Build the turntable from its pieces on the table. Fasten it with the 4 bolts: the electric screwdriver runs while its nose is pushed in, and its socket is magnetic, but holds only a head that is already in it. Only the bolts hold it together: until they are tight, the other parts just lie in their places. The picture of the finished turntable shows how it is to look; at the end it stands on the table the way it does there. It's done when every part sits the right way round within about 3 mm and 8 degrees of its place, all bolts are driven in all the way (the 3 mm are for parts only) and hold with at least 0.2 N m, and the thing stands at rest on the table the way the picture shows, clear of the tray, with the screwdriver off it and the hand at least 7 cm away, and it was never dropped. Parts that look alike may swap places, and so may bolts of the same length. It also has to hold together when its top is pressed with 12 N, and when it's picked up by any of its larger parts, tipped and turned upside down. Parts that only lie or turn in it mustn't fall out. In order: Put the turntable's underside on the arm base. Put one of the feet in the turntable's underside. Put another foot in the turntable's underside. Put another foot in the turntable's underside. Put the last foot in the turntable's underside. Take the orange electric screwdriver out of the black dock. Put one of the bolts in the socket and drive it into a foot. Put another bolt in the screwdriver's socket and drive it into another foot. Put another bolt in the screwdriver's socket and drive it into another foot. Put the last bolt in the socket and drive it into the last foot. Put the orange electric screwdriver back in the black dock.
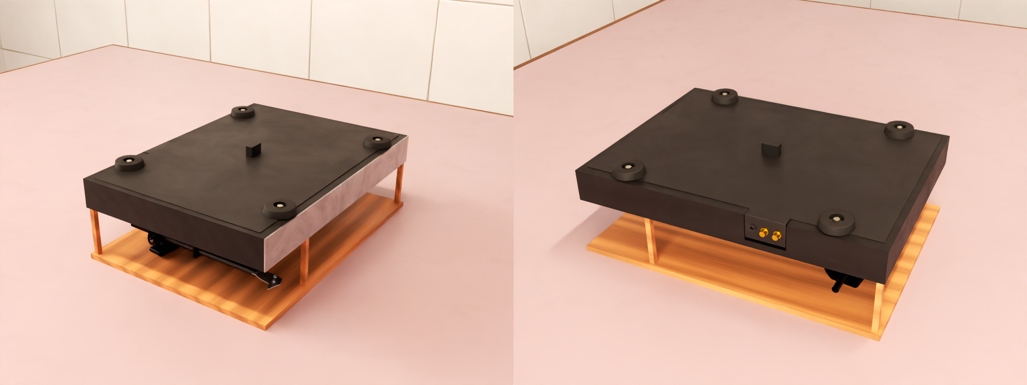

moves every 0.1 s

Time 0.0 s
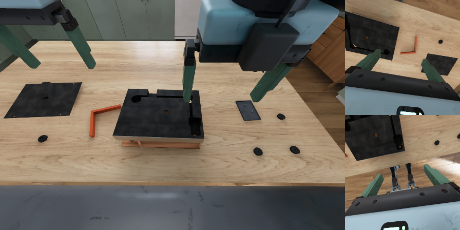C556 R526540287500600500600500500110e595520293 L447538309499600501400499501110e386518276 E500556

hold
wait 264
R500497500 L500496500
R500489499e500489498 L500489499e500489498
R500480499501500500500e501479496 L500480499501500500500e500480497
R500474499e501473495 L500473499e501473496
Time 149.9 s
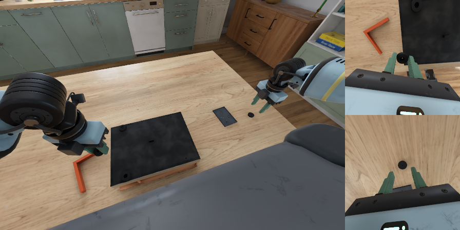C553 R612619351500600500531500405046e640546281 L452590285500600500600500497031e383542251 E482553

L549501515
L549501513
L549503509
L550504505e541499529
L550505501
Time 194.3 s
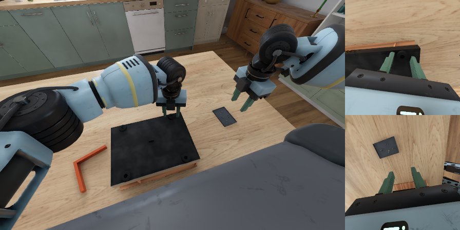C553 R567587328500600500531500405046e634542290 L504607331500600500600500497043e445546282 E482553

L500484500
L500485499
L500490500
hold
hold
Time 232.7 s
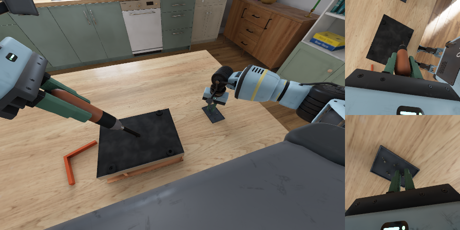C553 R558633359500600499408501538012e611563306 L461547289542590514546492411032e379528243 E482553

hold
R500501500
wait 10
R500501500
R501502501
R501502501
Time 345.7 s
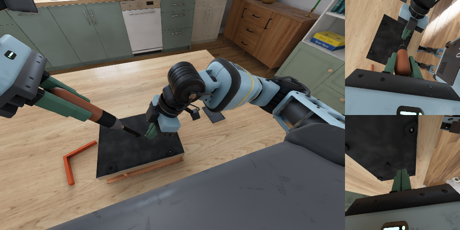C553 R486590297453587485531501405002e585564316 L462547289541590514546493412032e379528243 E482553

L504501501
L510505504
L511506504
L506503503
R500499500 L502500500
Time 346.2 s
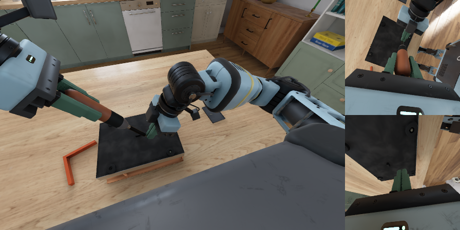C553 R486590297453587485531501405002e585564316 L465549290541590514546493412032e381529246 E482553

hold
hold
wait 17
L501500501
L501502501
L502502501
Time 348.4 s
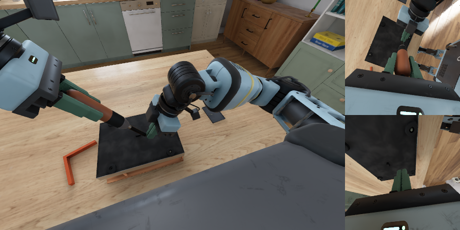C553 R486590297453587486531501405002e585564316 L466549290541590514546493412032e381529246 E482553

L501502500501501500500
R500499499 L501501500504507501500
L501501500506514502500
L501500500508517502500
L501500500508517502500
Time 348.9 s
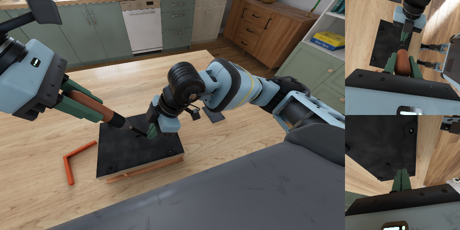C553 R486590297453587486531501405001e585564316 L466550290541590514530501405032e381530247 E482553

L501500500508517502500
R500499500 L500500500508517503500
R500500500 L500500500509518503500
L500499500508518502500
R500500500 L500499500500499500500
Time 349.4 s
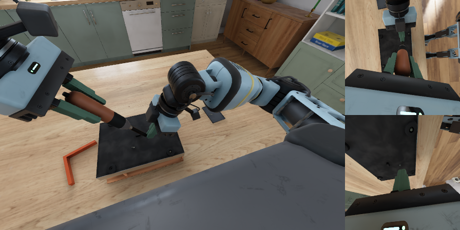C553 R486590297453587486531501405000e585564316 L466550290541590514497517401032e382533248 E482553

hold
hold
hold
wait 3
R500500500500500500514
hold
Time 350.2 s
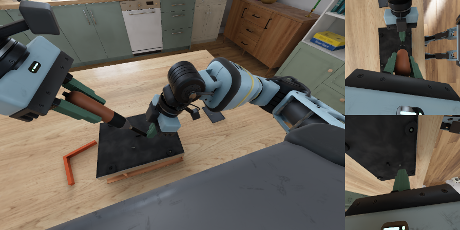C553 R486590297453587485531501405005e585564316 L466550290541590515505514401032e382532248 E482553

hold
hold
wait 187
R501499500 L499498499
R504494501 L497492498
R506489501501498500497 L492488497
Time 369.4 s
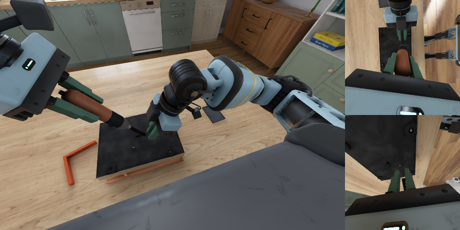C553 R487588297453587485531501405014e586563316 L465548290541590515505514401032e382532248 E482553

R504487502506489500507 L479491494498498502500
R500490502511479499500 L465498491496496505500
R493498500516469498500 L455504488496495506500
R487506498519463498500 L450508487496495508500e482501468
R485509498520460497500 L449510486495494509500
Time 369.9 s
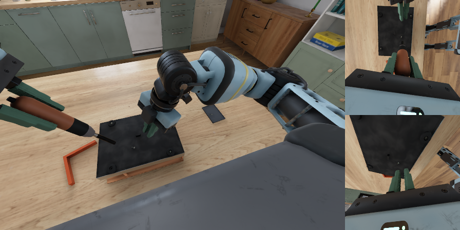C553 R484587297462592487573521435011e580559319 L444550284529595511512508401032e375531236 E482553

R486509498519459497500 L450509485495494509500
R486510499517458497500 L450511485495494508500
R486510499516457497500 L450511486495494508500
R486509499515457496500 L450511487495494509500e491502470
R486509499514457496500 L450510487496494509500
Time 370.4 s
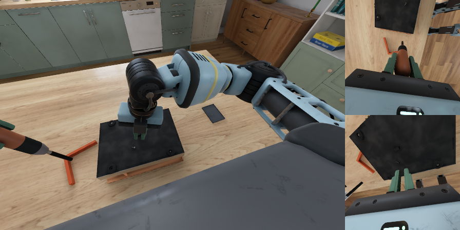C553 R476593297477597492596524515011e564555320 L417556277513599505522502403032e368534220 E482553

R486509498512456495500 L451510488497494509500
R486510498510456494500 L454511488496494509500
R486508498508456494500 L463508490497495507500
R486508499507456494500 L474505493498497505500
R486509499507456494500 L487502497499498503500
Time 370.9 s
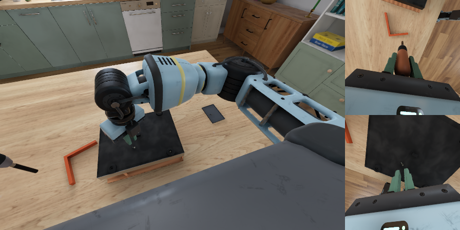C553 R469598296494600496555507583011e548550318 L397561272500600500531500405032e366536208 E482553

R488511499506461494500 L496500499
R492515499503474496500
R496517500501488498500
R499512500501496500500
hold
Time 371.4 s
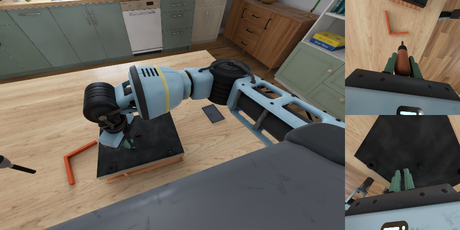C553 R465605296500600499524501597011e540551316 L396561272500600500531500405032e366536208 E482553

hold
hold
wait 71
R500501500
R500506500
R500511501
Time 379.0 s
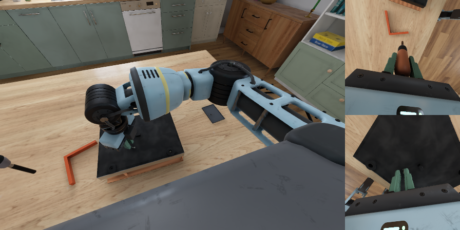C553 R466606296500600500525501597011e540551316 L396561272500600500531500405032e366536208 E482553

R500513501
R501512501
R501507500
R500503500
R500501500
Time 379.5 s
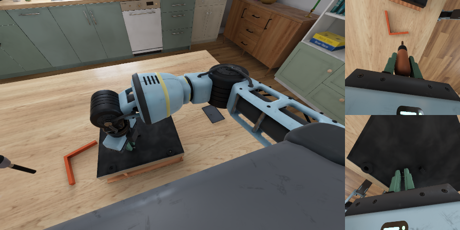C553 R466610296499600499525501597011e541554316 L396561272500600500531500405032e366536208 E482553

R501501500
hold
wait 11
R500501500
R500502500
R500502500
